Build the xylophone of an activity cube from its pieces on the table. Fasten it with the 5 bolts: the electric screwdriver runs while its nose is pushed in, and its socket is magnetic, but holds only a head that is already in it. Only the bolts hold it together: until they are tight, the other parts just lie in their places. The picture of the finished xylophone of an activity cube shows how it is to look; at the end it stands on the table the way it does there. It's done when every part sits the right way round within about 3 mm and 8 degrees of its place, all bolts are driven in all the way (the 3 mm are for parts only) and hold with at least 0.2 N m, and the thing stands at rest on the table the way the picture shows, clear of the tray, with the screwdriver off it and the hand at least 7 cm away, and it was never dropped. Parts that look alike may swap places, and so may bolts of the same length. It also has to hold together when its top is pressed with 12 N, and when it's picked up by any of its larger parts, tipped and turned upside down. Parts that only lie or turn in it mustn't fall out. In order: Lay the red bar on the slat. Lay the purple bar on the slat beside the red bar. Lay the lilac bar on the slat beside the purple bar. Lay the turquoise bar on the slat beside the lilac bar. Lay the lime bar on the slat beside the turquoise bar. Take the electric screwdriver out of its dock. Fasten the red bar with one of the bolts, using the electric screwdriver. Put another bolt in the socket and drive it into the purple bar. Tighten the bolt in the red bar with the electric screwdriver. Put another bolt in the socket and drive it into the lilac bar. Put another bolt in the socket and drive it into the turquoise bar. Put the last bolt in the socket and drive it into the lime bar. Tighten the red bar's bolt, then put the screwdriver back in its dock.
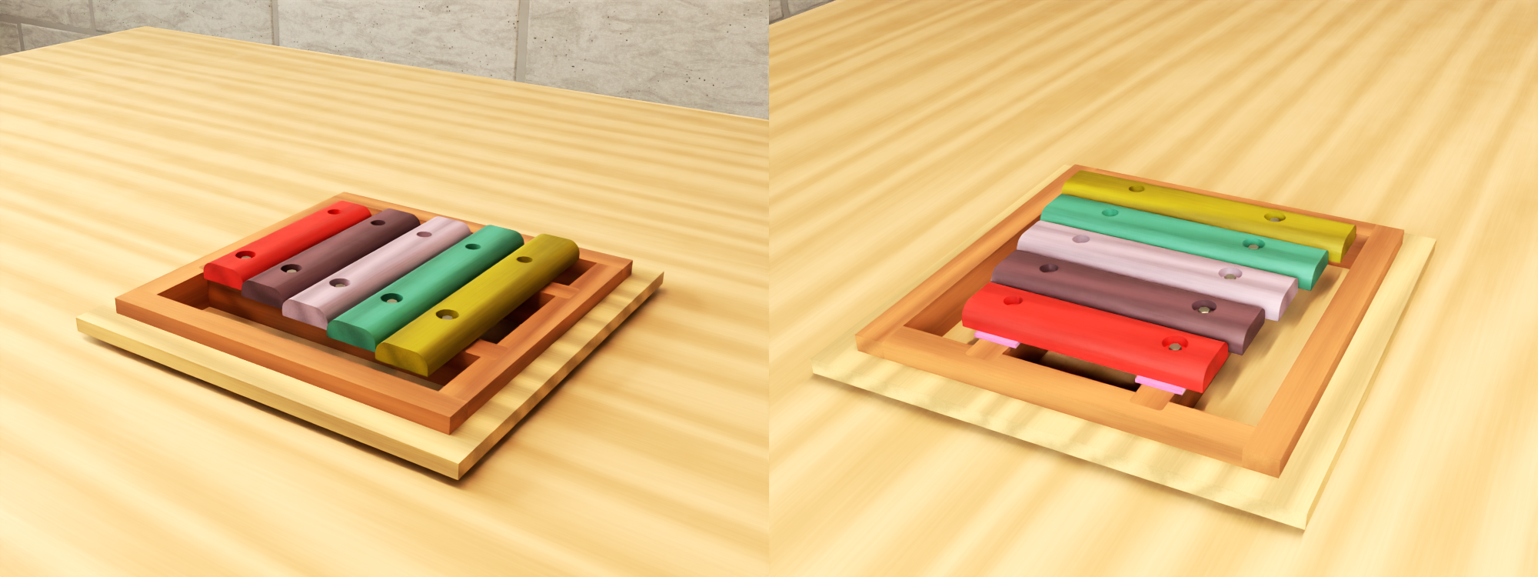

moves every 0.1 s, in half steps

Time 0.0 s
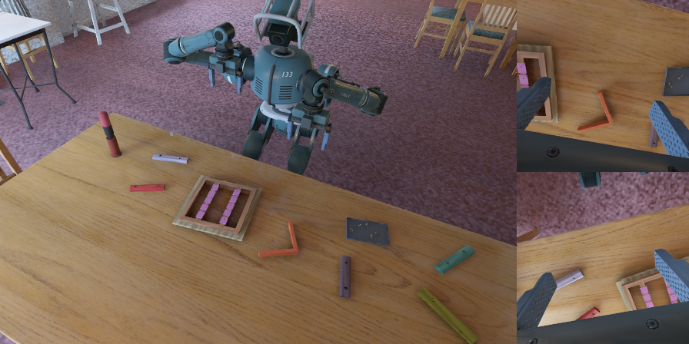C542 R477662553501600502590500456110e421643592 L546671477497600498590502456110e607648508

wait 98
R500498500 L500498500
R500488500 L500488500
R500472500e500472500 L500472500e500472500
R500458500e498454501 L500458500e502452499
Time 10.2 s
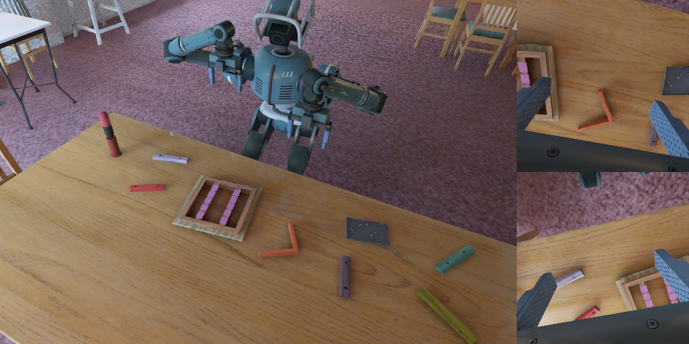C542 R476659553501600502590500456110e422640592 L546668477497600498590502456110e606646509

R501450502e496446500 L500450500e504446498
R500454500e497450499 L500452500e503450497
R500462500e497458497 L500462500e503460497
R500478500 L500478500
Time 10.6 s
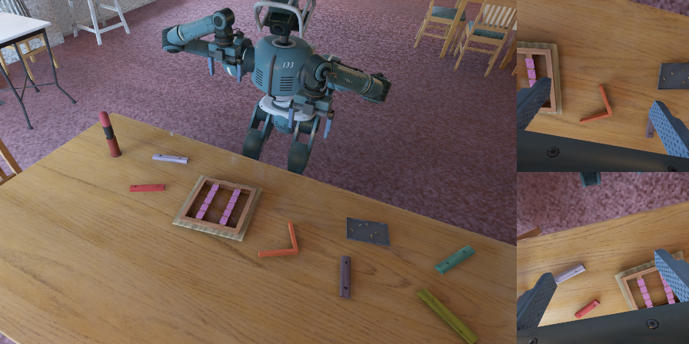C542 R477649553501600502590500456110e422630592 L546658477497600498590502456110e606636509

hold
hold
hold
hold
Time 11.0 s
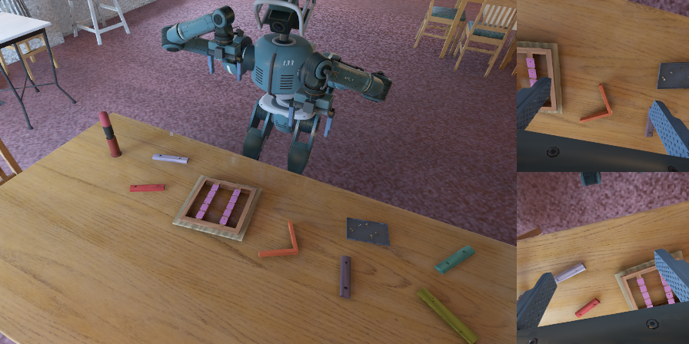C542 R476648553501600502590500456110e422629592 L546657477497600498590502456110e606635509

L500500500
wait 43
B501501500
B505505500
B511510500
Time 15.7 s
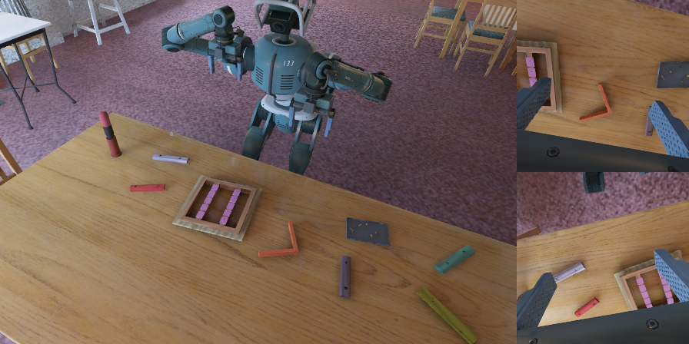C542 R477648551501600502590500456110e422629591 L547657476497600498590502456110e607635508

B517516500
B522521500
B527526500
B531530500
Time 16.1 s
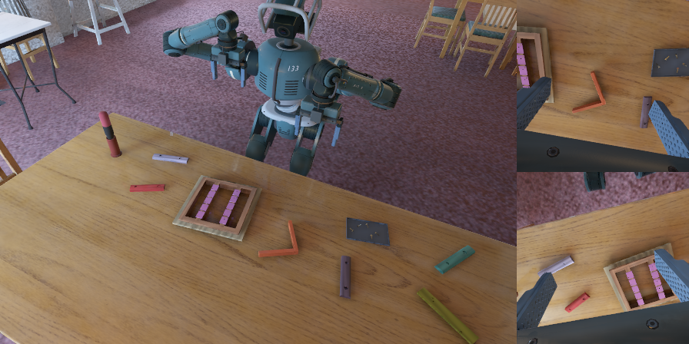C542 R481648538501600502590500456110e426629579 L551657462497600498590502456110e610635496

B534532500
B536534500
B538536500
B539537500
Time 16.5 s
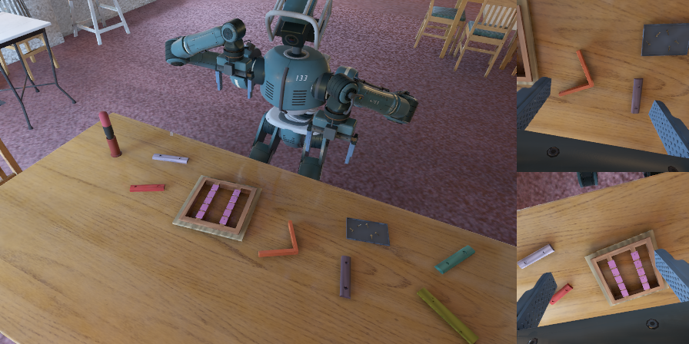C542 R487648520501600502590500456110e432629559 L556657444497600498590502456110e616635476

B538536500
B537535500
B534532500
B531530500
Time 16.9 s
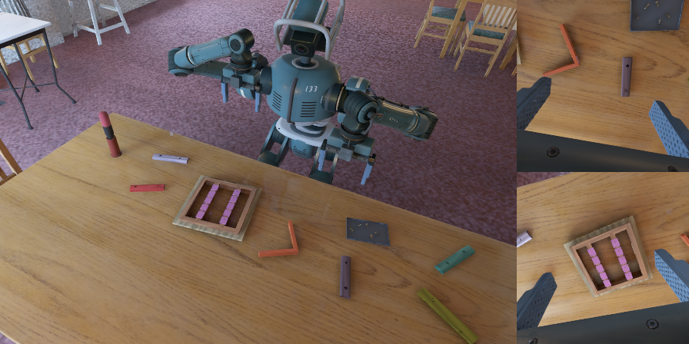C542 R494648496501600502590500456110e438629538 L564657421497600498590502456110e623635455

B527526500
B522521500
B517515501
B511510500
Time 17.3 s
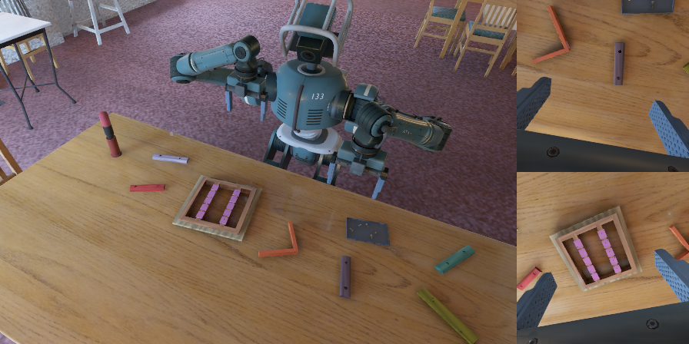C542 R497648486501600502590500456110e442629525 L567657410497600498590502456110e627635442

B505505500
hold
hold
hold
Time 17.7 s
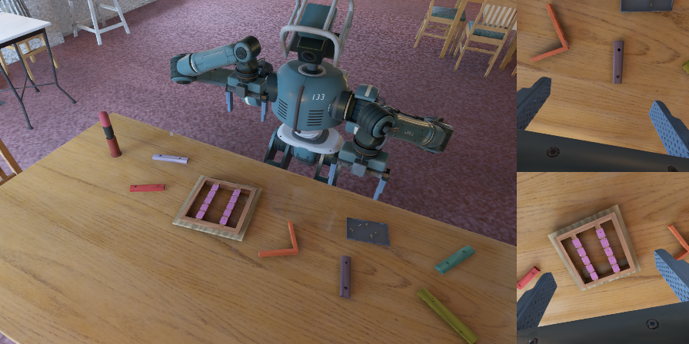C542 R497648484501600502590500456110e443629523 L567657409497600498590502456110e627635440

hold
hold
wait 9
E498512
E494536
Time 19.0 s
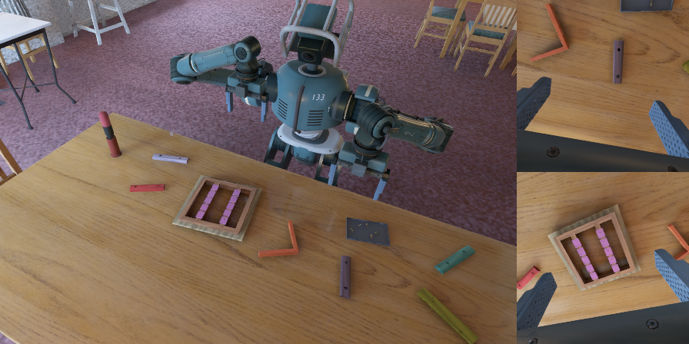C542 R498648484501600502590500456110e443629523 L567657408497600498590502456110e627635440

E489560
E488569
E490555
hold
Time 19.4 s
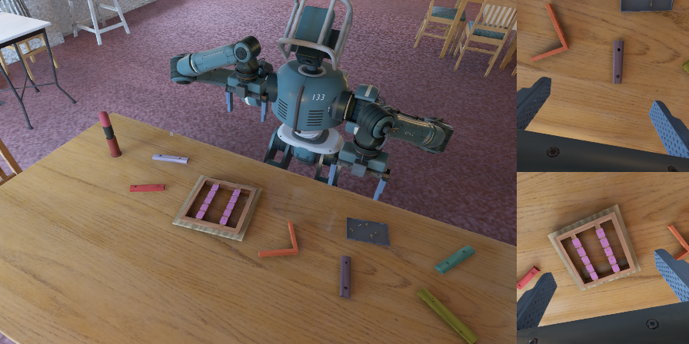C542 R498648484501600502590500456110e443629523 L567657408497600498590502456110e627635440

hold
hold
hold
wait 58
R500500500500500500460
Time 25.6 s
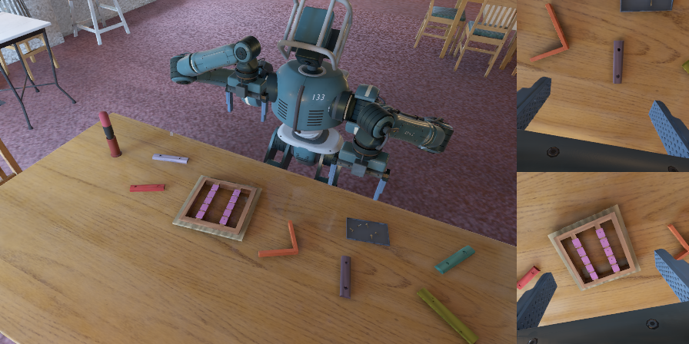C542 R498648484501600502590500456110e443629523 L567657408497600498590502456110e627635440

R492508502500500500460e493498513
R480518501500502500460e485496528
R463532503500506500460e476498546
R451544504500510500460e470500557
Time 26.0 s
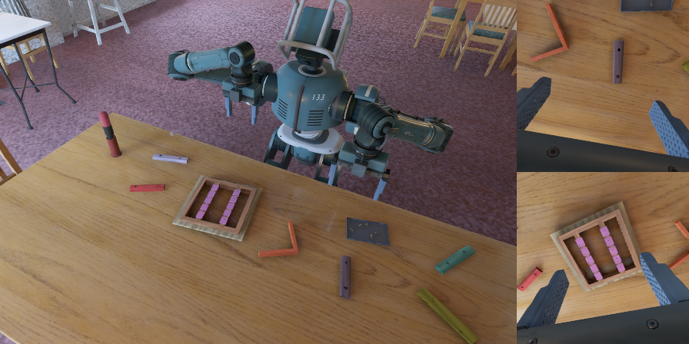C542 R492653485501600502588500453076e440629528 L568657408497600498590502456110e627635440

R437552504500518500465e470500569
R426560504500526500500e470508573
R419566504500530500500
R422568505500532500500
